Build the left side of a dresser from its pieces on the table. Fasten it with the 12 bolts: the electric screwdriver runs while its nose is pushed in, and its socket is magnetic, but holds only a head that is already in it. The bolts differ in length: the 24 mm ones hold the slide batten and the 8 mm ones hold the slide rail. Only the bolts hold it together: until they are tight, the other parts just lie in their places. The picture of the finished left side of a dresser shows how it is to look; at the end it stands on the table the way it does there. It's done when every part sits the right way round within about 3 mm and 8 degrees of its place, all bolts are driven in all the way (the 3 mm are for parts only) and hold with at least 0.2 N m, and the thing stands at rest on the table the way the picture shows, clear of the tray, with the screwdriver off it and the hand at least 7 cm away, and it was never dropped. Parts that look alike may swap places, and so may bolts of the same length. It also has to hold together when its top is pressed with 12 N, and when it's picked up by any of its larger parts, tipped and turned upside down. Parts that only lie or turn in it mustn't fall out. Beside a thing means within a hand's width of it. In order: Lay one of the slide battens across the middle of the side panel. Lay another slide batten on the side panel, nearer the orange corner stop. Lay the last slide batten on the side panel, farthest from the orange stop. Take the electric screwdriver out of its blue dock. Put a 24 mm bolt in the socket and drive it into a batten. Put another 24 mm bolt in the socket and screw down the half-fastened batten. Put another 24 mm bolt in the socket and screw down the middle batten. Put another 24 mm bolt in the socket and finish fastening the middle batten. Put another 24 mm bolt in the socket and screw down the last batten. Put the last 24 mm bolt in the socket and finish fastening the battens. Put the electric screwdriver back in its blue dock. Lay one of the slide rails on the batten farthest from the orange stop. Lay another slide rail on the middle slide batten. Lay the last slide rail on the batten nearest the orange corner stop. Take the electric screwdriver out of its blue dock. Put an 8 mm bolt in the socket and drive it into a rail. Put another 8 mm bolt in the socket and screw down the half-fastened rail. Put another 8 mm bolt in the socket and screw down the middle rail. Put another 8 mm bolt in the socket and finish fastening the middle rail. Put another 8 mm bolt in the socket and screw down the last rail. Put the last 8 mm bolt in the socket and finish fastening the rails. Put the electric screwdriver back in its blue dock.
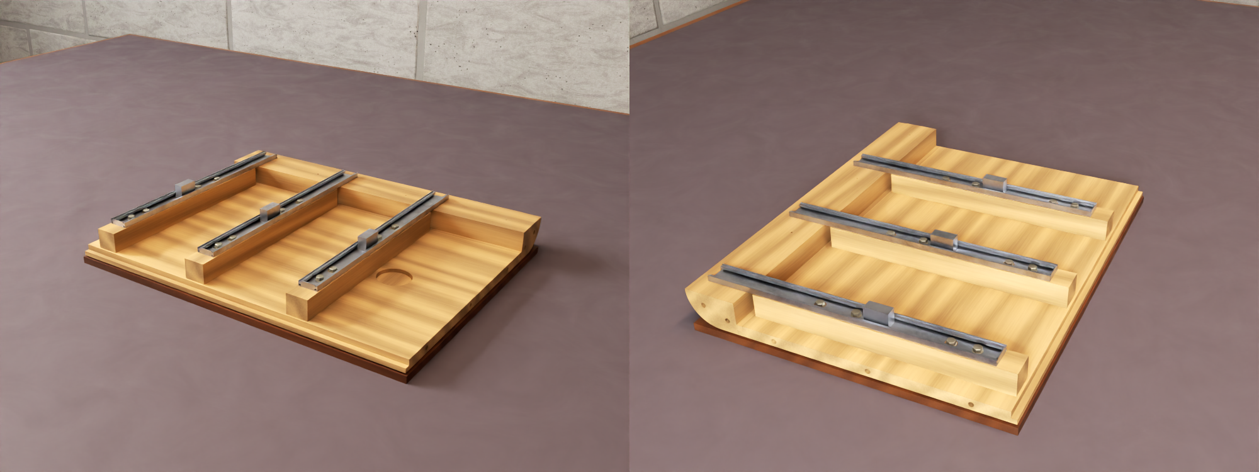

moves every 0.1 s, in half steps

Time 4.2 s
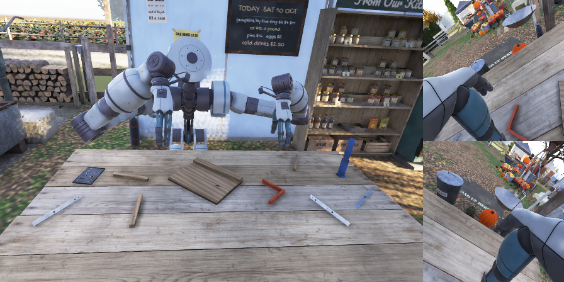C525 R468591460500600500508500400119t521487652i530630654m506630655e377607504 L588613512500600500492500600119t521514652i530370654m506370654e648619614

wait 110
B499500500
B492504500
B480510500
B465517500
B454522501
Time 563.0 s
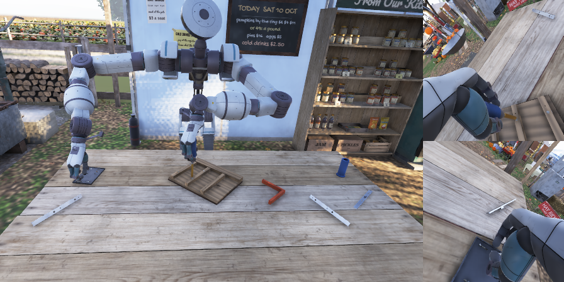C525 R355679511501600509492509401002t524542633i527574635m508555593e322565626 L490644514518598504533490594021t521469653i534426654m508428655e600591570

R538520491e509504471
R533522492
R521520496 Li497515494
R510520502
R504512506 Lt502472491
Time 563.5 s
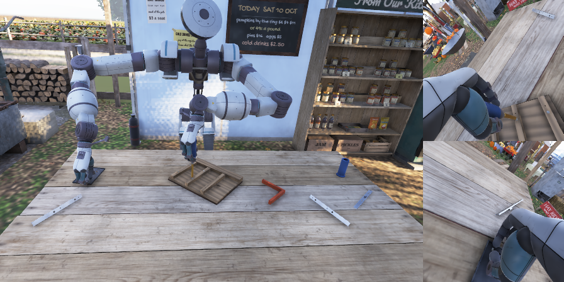C525 R361684509501600509492509401002t524542633i527574635m508555593e324566621 L490644514518598504533490594021t521469653i533426654m508428655e600591570

R502506512
R500504515 Li498515495
R500504515
R502500512 Lt501472492
R500498511
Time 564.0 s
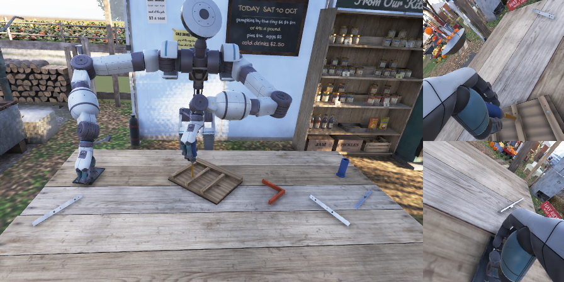C525 R361684512501600509492509401002t524542633i527574635m508555593e323566623 L490644514518598504533490594021t521469653i533426654m508428655e600591571

R500490504
R501480498
R495472496498496499500 Lt502471491
R486474497493492497500t500503500i500499500
R475486497486486497500t500503499
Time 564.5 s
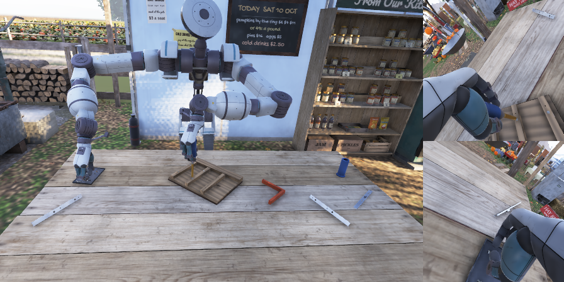C525 R360679512502600506496506400001t524543633i527574635m508555593e322565626 L490644514518598504533490594021t521469653i533426654m508428655e600591570

R467498497481482494500t500505498i500497498m500500497
R462502498481482494500t501506498i501495498m500499496
R467502496481484493500
R476500495485488494500m501500496
R484500498490492498500t499496502i499502502m500500503
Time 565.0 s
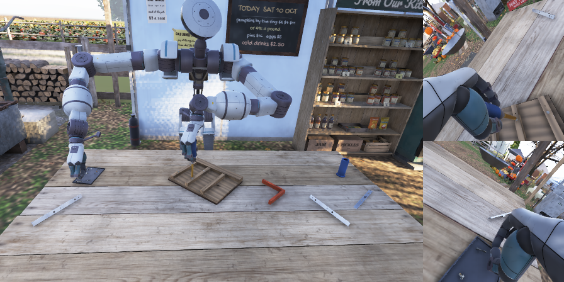C525 R352679510506599492509491401000t525549631i528569633m509554588e321564632 L490644514518598504533490594021t521469653i533426654m508428655e600591571

R491500501i499503502m500500503 Li497515494
R497500501498498499500
Rm500501502
hold
hold
R500500500
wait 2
